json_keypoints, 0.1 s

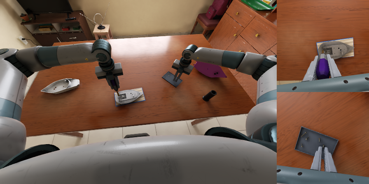R 586 -357 30, -1 1 -100, -63 -78 0, 9. L 482 106 153, 0 0 -100, 13 -99 0, 29. Base. Camera 123 -7 676, 50 -5 -86, -9 -100 0
{"right": {"points": [586.4, -357.3, 149.8, 594.9, -345.2, 29.9, 576.5, -367.9, 29.8]}, "left": {"points": [481.6, 106.1, 273.0, 484.8, 81.4, 153.1, 478.3, 130.0, 152.9]}, "base": [0.0, 0.0, 0.000]}

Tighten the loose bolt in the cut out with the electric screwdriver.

{"right": {"points": [586.1, -357.4, 149.8, 594.9, -345.0, 29.9, 576.3, -368.0, 29.8]}, "left": {"points": [482.6, 105.5, 272.2, 485.2, 85.7, 152.3, 480.0, 124.4, 152.2]}, "base": [0.0, 0.1, 0.000]}
